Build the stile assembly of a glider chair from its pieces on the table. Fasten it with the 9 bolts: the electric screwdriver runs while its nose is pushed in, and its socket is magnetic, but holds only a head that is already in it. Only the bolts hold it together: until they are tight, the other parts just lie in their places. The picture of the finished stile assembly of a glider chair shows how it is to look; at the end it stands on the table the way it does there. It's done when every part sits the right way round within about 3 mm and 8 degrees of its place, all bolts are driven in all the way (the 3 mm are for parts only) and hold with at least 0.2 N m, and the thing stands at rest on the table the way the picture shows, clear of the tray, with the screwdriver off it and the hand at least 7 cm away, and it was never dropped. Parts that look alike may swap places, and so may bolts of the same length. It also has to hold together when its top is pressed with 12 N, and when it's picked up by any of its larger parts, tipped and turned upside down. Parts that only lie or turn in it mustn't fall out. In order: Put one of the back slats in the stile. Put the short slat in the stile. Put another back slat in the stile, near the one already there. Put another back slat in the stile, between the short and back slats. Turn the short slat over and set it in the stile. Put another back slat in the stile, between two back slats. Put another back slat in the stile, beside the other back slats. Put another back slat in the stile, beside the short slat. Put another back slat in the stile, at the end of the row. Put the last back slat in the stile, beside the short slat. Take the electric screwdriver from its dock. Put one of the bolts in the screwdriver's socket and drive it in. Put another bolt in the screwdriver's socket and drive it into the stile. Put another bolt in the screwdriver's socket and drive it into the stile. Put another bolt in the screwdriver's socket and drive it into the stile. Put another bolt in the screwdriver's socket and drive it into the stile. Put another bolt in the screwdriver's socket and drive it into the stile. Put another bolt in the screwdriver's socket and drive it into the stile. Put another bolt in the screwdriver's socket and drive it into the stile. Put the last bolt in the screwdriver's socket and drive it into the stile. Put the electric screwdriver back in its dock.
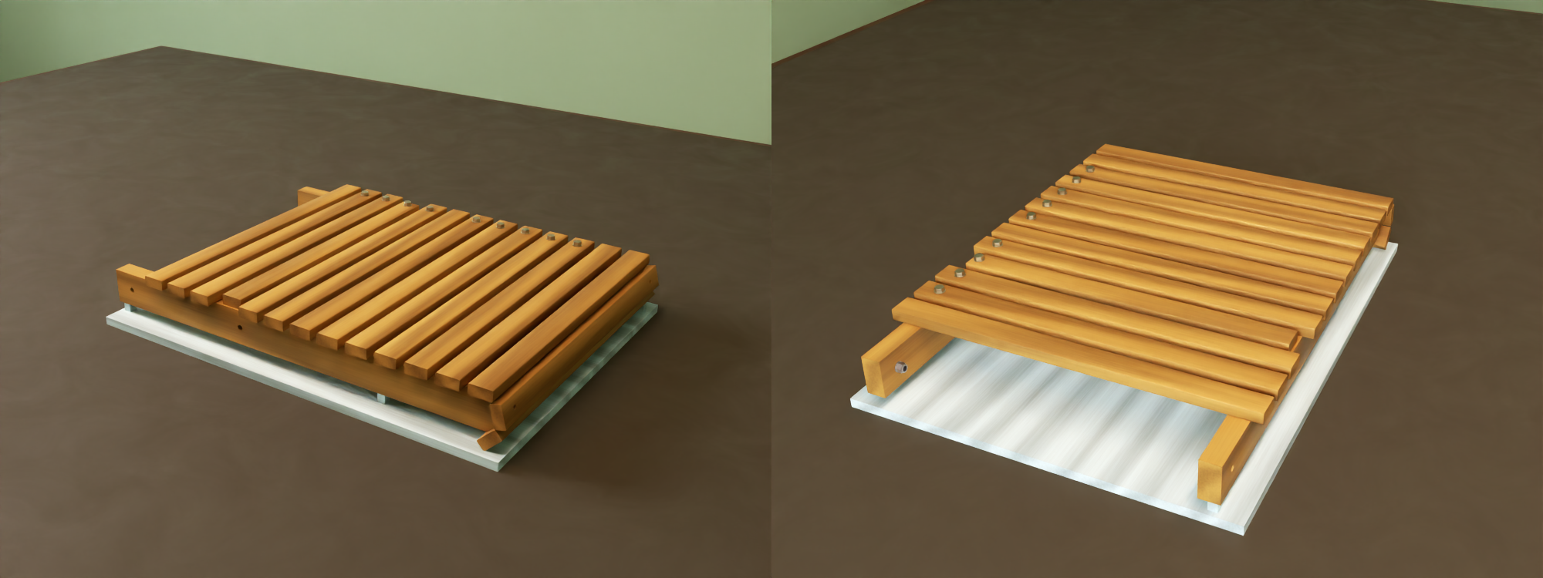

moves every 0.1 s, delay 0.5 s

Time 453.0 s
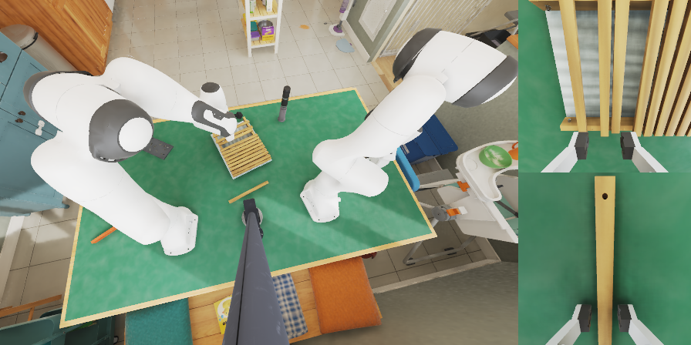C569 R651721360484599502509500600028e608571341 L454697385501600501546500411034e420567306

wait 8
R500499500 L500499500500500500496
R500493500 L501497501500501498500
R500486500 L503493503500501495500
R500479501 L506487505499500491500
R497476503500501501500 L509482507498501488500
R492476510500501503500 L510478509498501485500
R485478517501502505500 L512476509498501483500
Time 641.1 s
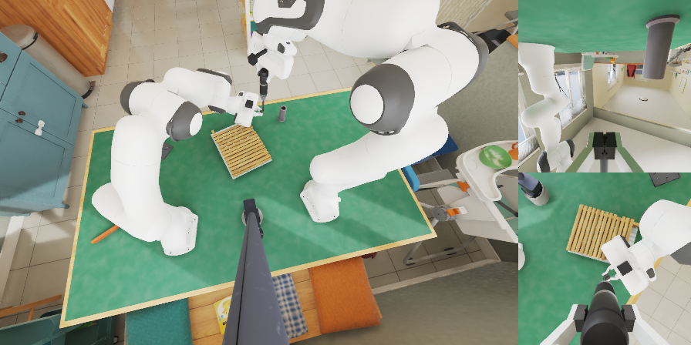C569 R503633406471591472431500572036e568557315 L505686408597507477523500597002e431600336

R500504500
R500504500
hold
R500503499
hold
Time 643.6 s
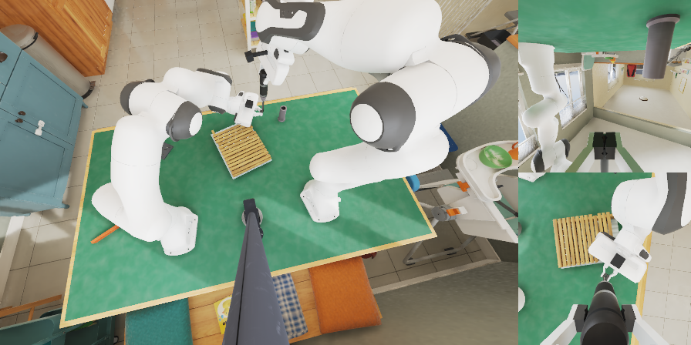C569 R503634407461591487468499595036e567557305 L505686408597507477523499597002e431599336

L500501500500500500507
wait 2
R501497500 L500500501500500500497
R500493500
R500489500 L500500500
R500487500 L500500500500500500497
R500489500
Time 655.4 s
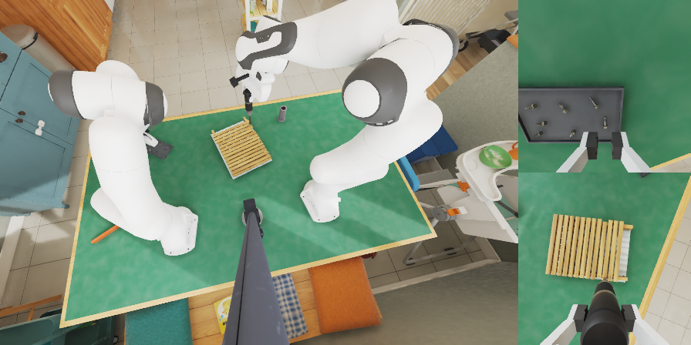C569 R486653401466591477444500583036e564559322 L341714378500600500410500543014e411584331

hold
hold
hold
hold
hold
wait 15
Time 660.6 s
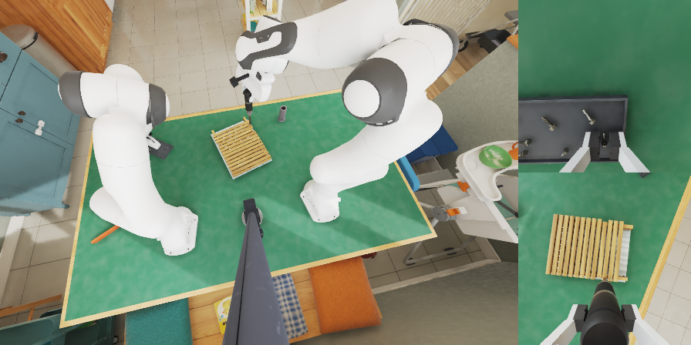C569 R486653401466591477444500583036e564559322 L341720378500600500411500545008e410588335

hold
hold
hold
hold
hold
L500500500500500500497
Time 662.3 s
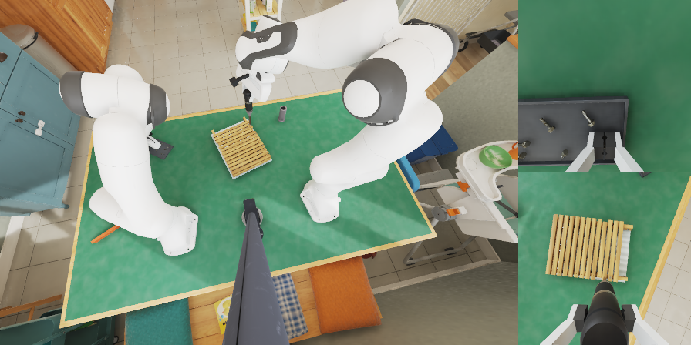C569 R486653401466591477444500583036e564559322 L341720378500600500411500545002e410588335

hold
hold
L500500500500500500509
hold
hold
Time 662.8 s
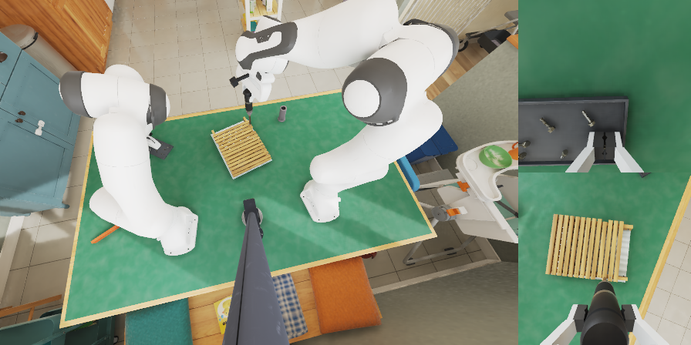C569 R486653401466591477444500583036e564559322 L341720378500600500411500545002e410588335

hold
hold
hold
hold
hold
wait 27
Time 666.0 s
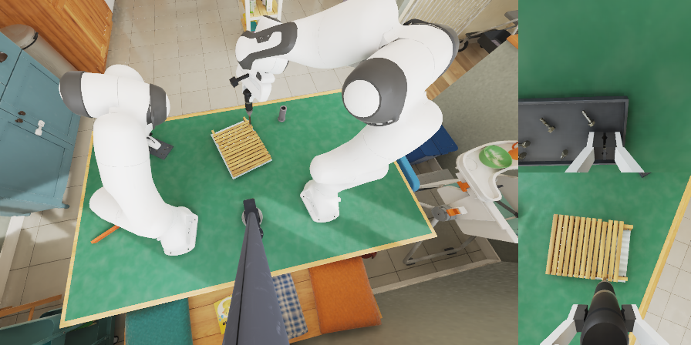C569 R486653401466591477444500583036e564559322 L341720378500600500411500545002e410588335

hold
hold
hold
hold
hold
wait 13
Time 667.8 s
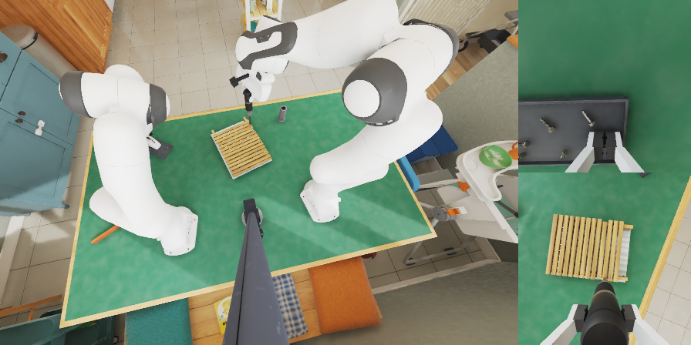C569 R486653401466591477444500583036e564559322 L341720378500600500411500545002e410588335

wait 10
R501501500
R501504500
R500506500
R499505500
R500504500
R500503500
R500502500
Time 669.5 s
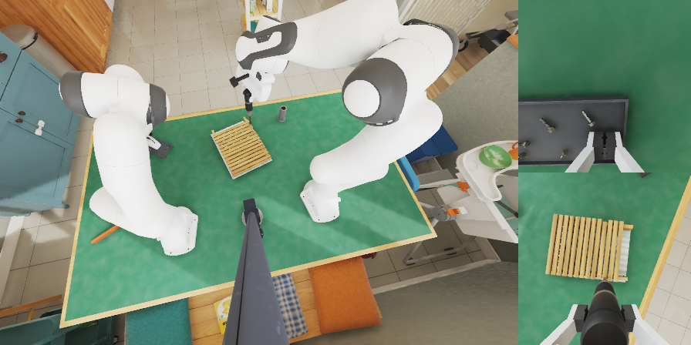C569 R486654401466591477444500583036e564559322 L341720378500600500411500545002e410588335

R500501500
R501501500
hold
R501503500
hold
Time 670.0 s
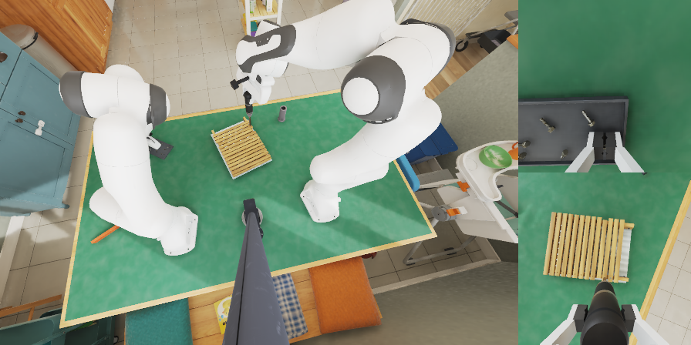C569 R486657402466591477444500583036e564559324 L341720378500600500411500545002e410588335

R500503500
hold
hold
hold
hold
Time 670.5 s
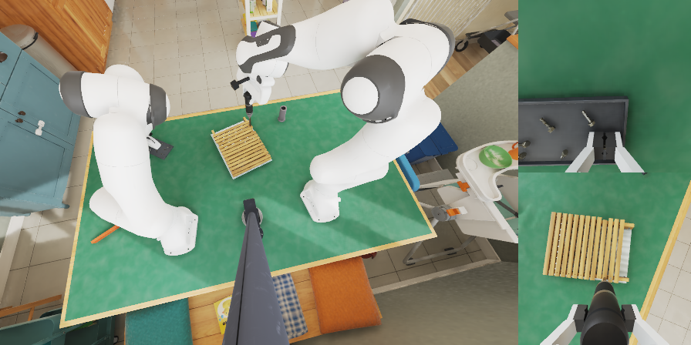C569 R486657402466591477444500583036e564559324 L341720378500600500411500545002e410588335

hold
hold
hold
hold
R500499500
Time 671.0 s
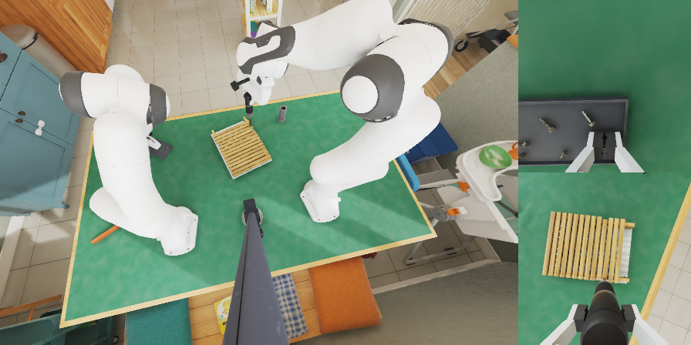C569 R486658401466591477444500583036e564559324 L341720378500600500411500545002e410588335

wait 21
R501500500
R501501500
R500501501
R500500501
hold
hold
hold
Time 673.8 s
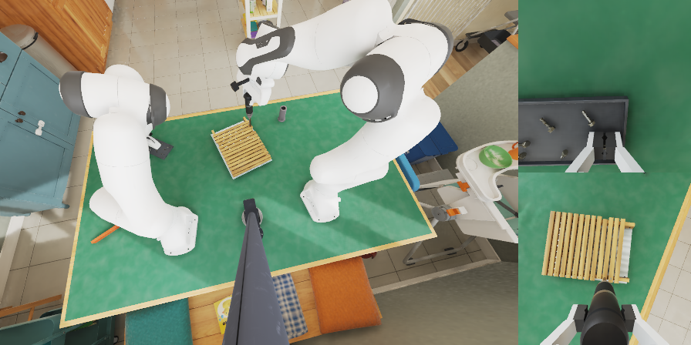C569 R486659401466591477444500583036e564559325 L341720378500600500411500545002e410588335

hold
hold
hold
hold
hold
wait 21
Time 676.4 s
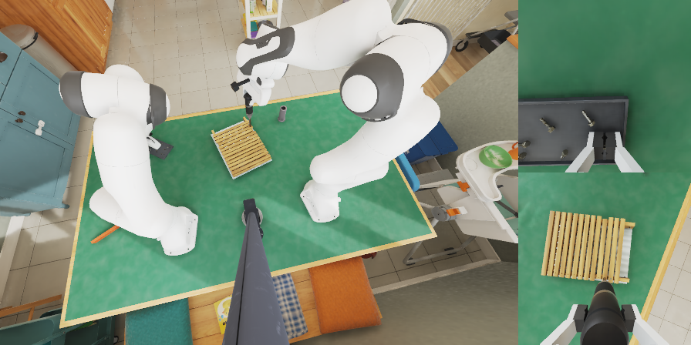C569 R486659402466591477444500583036e564559325 L341720378500600500411500545002e410588335

hold
hold
R500500500
R500501500
R500502500
R501503500
R501504499
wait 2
R500502500
R500503500
R500503500
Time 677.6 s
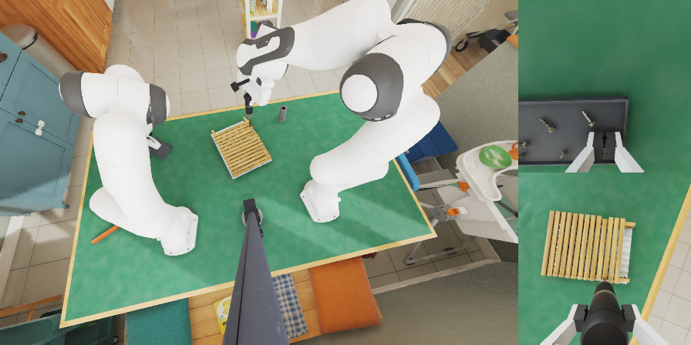C569 R486660402466591477444500583036e564559325 L341720378500600500411500545002e410588335

hold
hold
R500503500
hold
hold
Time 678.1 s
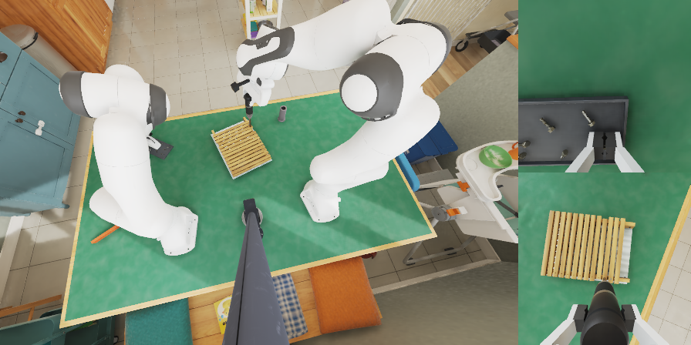C569 R486660402466591477444500583036e564559325 L341720378500600500411500545002e410588335

hold
R501503500
hold
R500503500
hold
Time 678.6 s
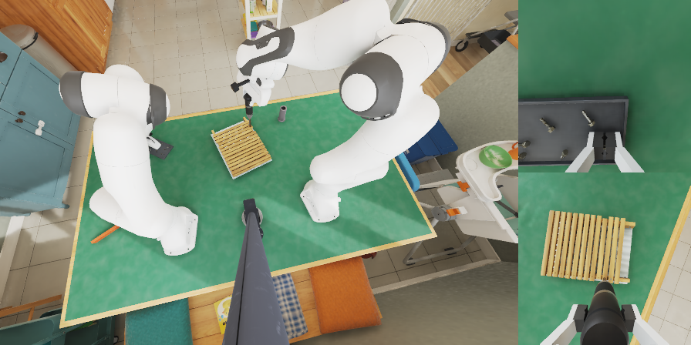C569 R486660402466591477444500583036e564560326 L341720378500600500411500545002e410588335

hold
hold
hold
hold
hold
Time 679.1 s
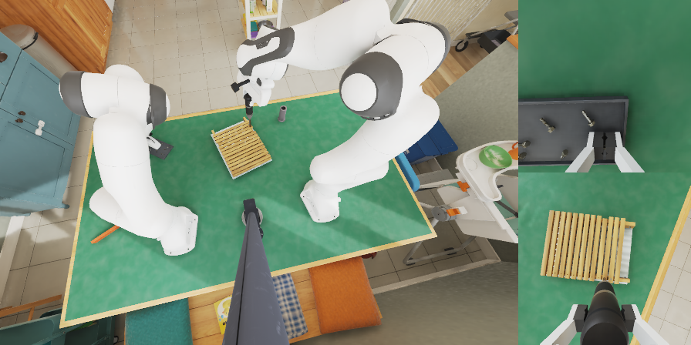C569 R486660402466591477444500583036e564560326 L341720379500600500411500545002e410588335

hold
R500503500
R500504500
hold
hold
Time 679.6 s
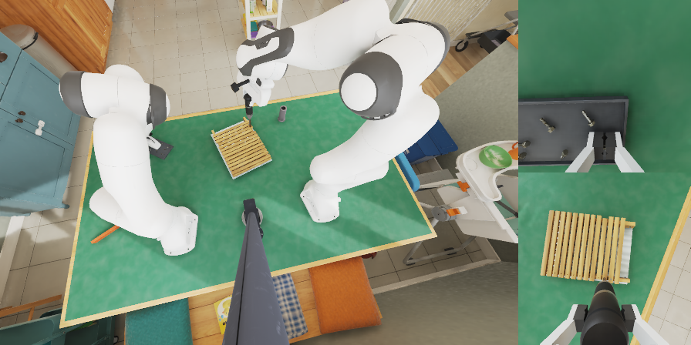C569 R486660402466591477444500583036e564560326 L341720378500600500411500545002e410588335

R501503499
hold
hold
R500503500
hold
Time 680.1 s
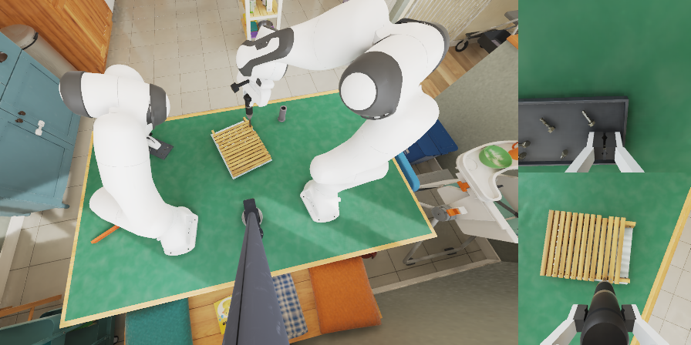C569 R486661402466591477444500583036e564560326 L341720378500600500411500545002e410588335

hold
hold
hold
hold
R500503500
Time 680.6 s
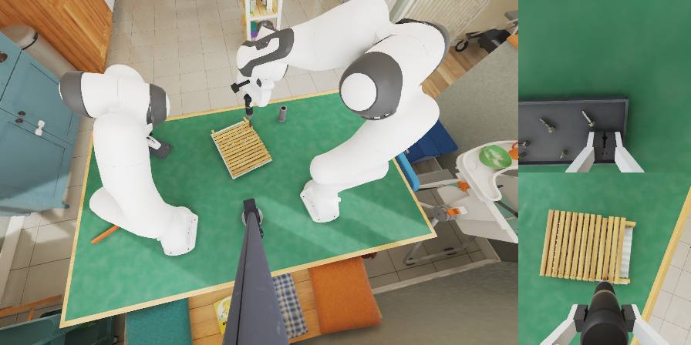C569 R486661402466591477444500583036e564560326 L341720379500600500411500545002e410588335

hold
hold
hold
R501503500
hold
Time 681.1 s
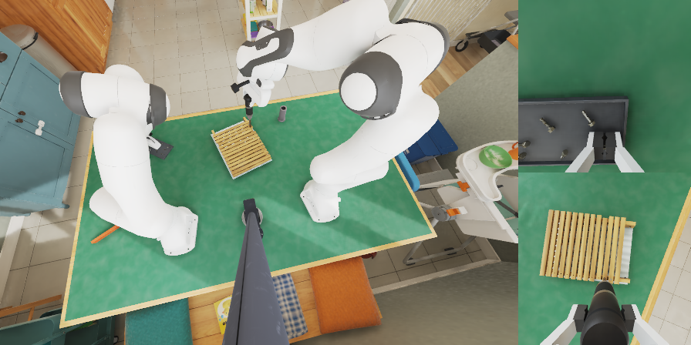C569 R486661402466591477444500583036e564560326 L341720379500600500411500545002e410588335

R501503500
hold
hold
hold
R500503499
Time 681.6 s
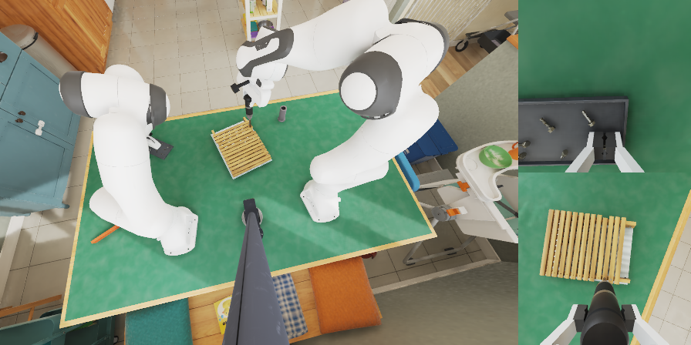C569 R486661402466591476443500582036e564560327 L341720378500600500411500545002e410588335

hold
R500504500
hold
hold
R501502499
R501500499
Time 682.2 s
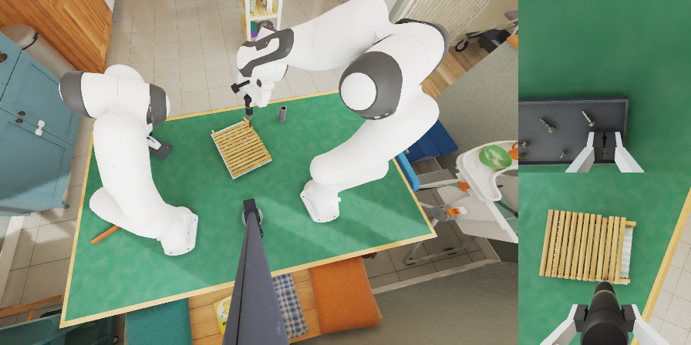C569 R486661402466591477444500583036e564560326 L341720379500600500411500545002e410588335

R500498500
R500498500
R500499500
hold
R500501500
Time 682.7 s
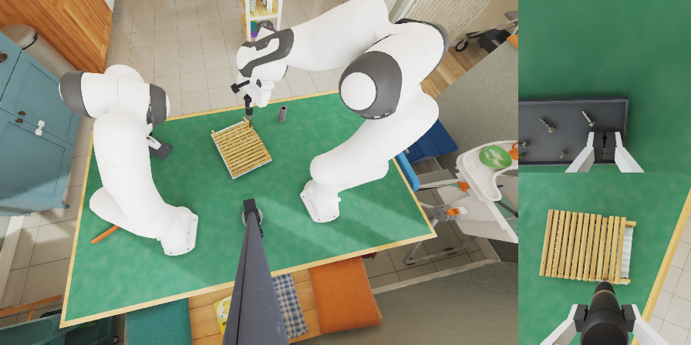C569 R486661402466591477444500583036e564560326 L341720378500600500411500545002e410588335

R500504500
R501506500
R501506500
R500505500
hold
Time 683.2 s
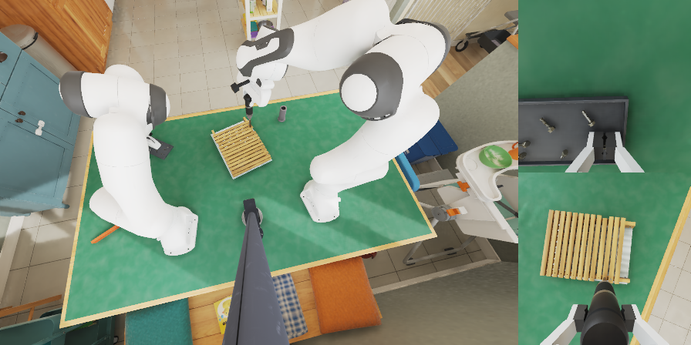C569 R486660402466591477444500583036e564560326 L341720378500600500411500545002e410588335

R500503500501499500500
R501500499501498500500
R501498500501497500500
R500498500
R500499500500498499500
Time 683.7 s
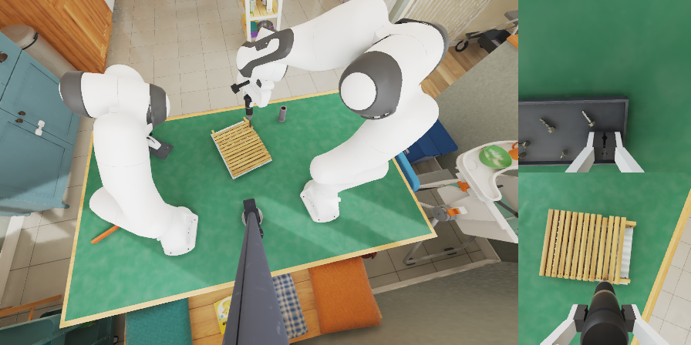C569 R486661402466591477444500583036e564560327 L341720379500600500411500545002e410588335

hold
hold
hold
hold
hold
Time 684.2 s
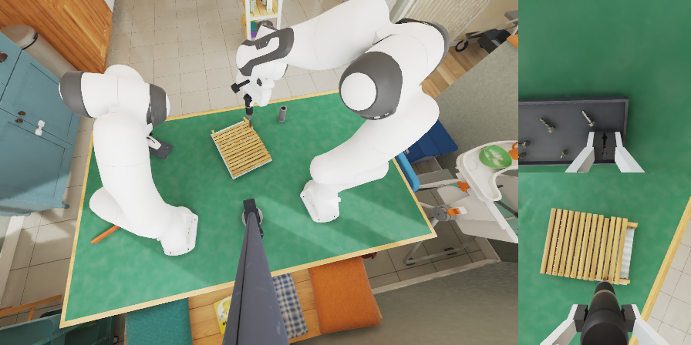C569 R486660401467591476441500581036e564560326 L341720378500600500411500545002e410588335

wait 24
R501499501
R501498501
R500497501
R500495500
hold
hold
hold
R500498500500500501500
hold
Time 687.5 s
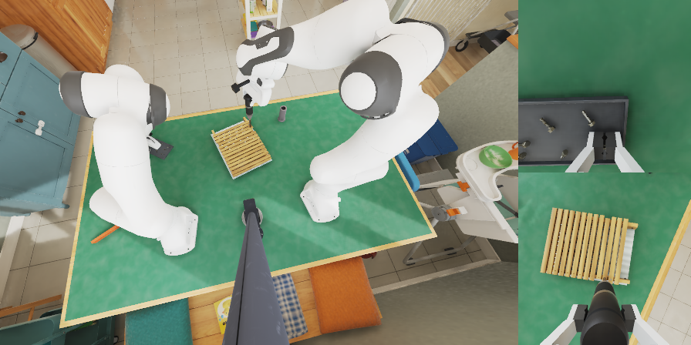C569 R486660401467591475440500580036e564560326 L341720378500600500411500545002e410588335

hold
hold
hold
hold
hold
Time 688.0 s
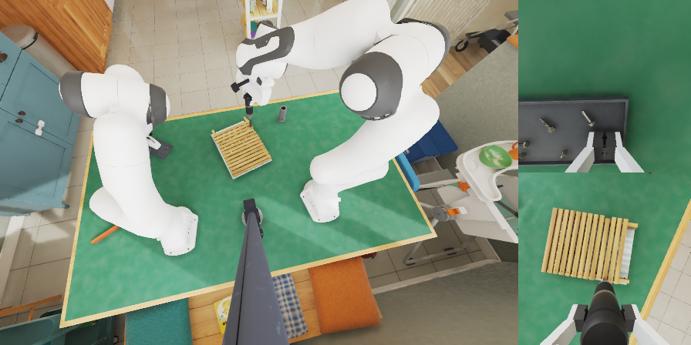C569 R486659401467591476440500580036e564559326 L341720378500600500411500545002e410588335

hold
hold
R500499500
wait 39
L500495500
L500488500
L502481500500501499500e506489489
L504478501
L513480503501502497500
L524485504501504494500
L536489506502506491500
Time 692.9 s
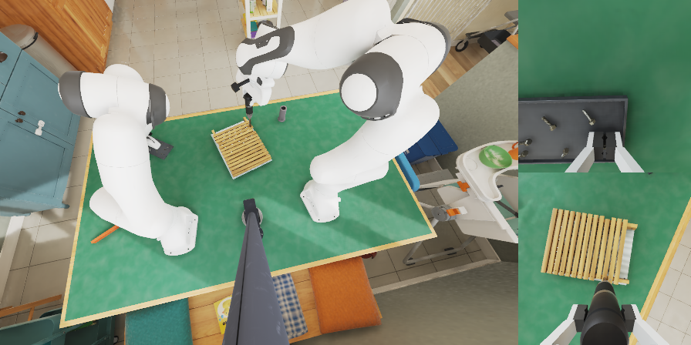C569 R486659401467591476440500580036e564560326 L341718378500600500411500545002e410586333

L546492509503507488500
L551493510504508487500
L553493510504508487500
L553492510505508486500
L554492510506508486500
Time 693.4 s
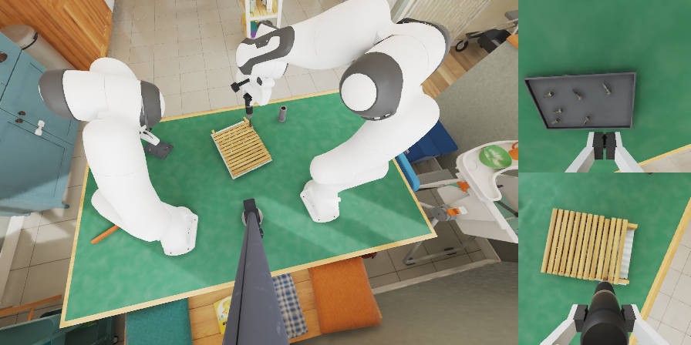C569 R486659401467591476440500580036e564560326 L351709380509600502414506550002e412578325

L554492511506508486500e501494490
L554492510506507486500
L554493510506507487500
L552493510507507487500
L553493510507507487500
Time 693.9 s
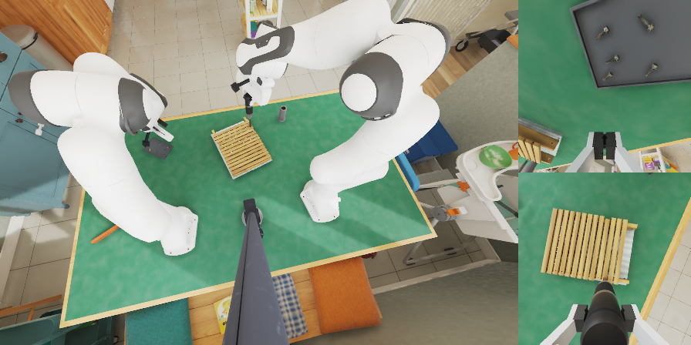C569 R486659401467591476440500580036e564560326 L379705385533594507426521564002e410571317

L552492510508507486500
L553493510508507487500
L553494510508506487500
L553493510509505487500e511505504
L552492510509505487500
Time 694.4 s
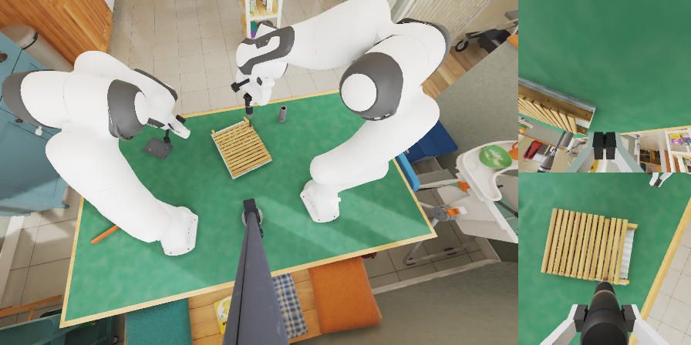C569 R486659401467591476440500580036e564560326 L408702390555583512441528576002e412570314

R500494500 L552492509509505487500
R500487500 L552492510510505487500
R501477501 L552492510510505487500
R502471502 L552493510510504487500
R506467503 L552493510510503487500
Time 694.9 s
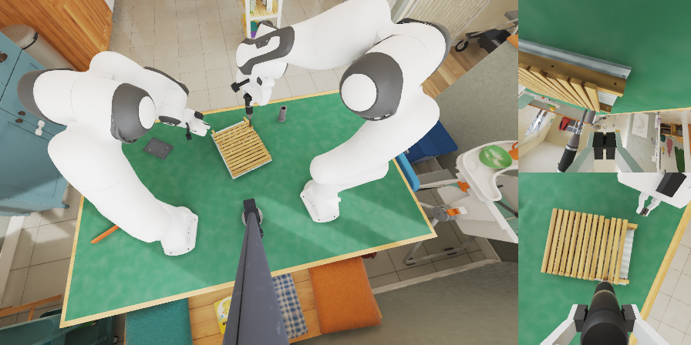C569 R486659401467591476440500580036e564560326 L436698396574566516457528586002e416572316

R511467503 L552493509510503488500e516512509
R519464506 L552492510511503488500
R526462507 L552492510511502488500
R529462509 L550493510510501488500
R527465508 L548493509510501488500
